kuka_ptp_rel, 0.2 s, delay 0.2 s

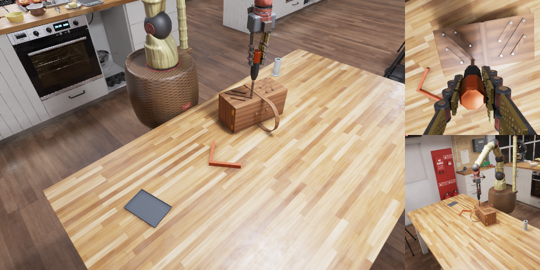R joints -16 -1 25 99 0 58 36, 504 138 1098, -2 0 -100, 35 94 -1, 31. Torso joints 225. Base. Camera 1090 -684 1587, -55 49 -67, 68 73 -2

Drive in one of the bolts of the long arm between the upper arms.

GRIP(0.0)
